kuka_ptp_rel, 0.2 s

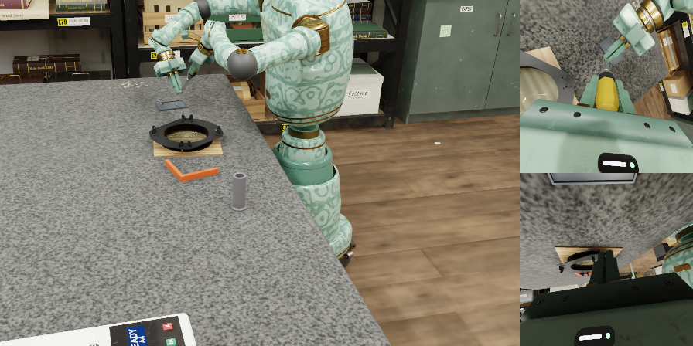R joints 87 44 -96 91 141 -73 121, 476 -125 100, -24 59 -77, -93 -37 0, 3. L joints 93 33 -85 124 88 -69 77, 432 -23 222, 23 -58 -78, -64 -69 33, 29. Torso joints 278. Base. Camera 816 2150 975, -25 -84 -47, -96 27 4

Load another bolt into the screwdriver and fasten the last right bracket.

R: GRIP(0.0)
L: PTP_REL {A1 0.10, A2 -0.17, A3 -0.01, A4 -0.62, A5 0.56, A6 -0.18, A7 3.80}
L: GRIP(19.0)
